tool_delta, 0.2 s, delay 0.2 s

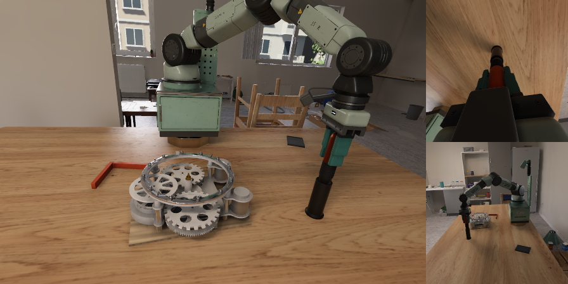R 300 223 465, 0 100 1, -1 1 -100, 33. Camera 1158, 2 40 92, 100 -6 0

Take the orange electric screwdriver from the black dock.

R500500482499500500467
